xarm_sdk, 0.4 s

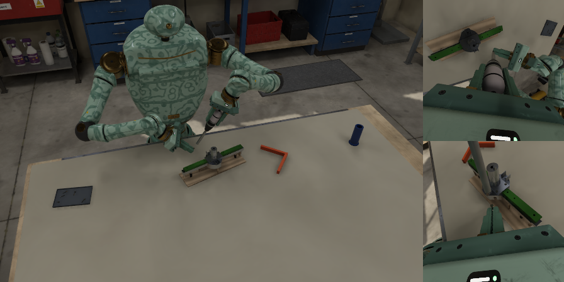R 438 22 101, 21 72 -66, 96 -27 1, 2. L 466 116 264, -12 -45 -88, -24 -85 47, 36. Base. Camera 1556 -194 1159, -72 20 -66, 27 96 0
right.set_servo_cartesian([438.3, 21.6, 101.1, 179.2, -49.0, 74.7])
right.set_gripper_position(12)
left.set_servo_cartesian([466.1, 116.4, 263.8, 152.1, -0.3, -15.3])
left.set_gripper_position(278)
base.move(0.0, 0.0, 0.0)

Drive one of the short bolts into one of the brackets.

right.set_servo_cartesian([438.0, 21.7, 101.0, 179.2, -49.0, 74.7])
right.set_gripper_position(0)
left.set_servo_cartesian([464.6, 112.7, 256.4, 152.0, -0.3, -15.3])
left.set_gripper_position(203)
